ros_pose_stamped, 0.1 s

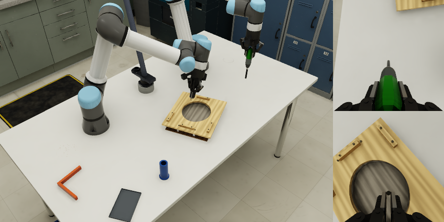R 361 36 137, 6 -35 -94, -95 26 -15, 6. L 459 395 277, -1 0 -100, -97 -25 1, 30. Camera 1286 -1002 1202, -56 51 -65, 69 72 -3
right_pose: {position: {x: 0.3612, y: 0.0365, z: 0.1369}, orientation: {x: 0.588, y: -0.788, z: 0.160, w: 0.083}}
right_gripper: {position: 0.0061}
left_pose: {position: {x: 0.4593, y: 0.3954, z: 0.2770}, orientation: {x: 0.792, y: -0.610, z: -0.002, w: 0.002}}
left_gripper: {position: 0.0302}

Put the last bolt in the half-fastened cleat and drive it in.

right_pose: {position: {x: 0.3489, y: 0.0877, z: 0.1372}, orientation: {x: 0.611, y: -0.763, z: 0.168, w: 0.126}}
right_gripper: {position: 0.0000}
left_pose: {position: {x: 0.4593, y: 0.3955, z: 0.2778}, orientation: {x: 0.792, y: -0.611, z: -0.001, w: 0.004}}
left_gripper: {position: 0.0184}
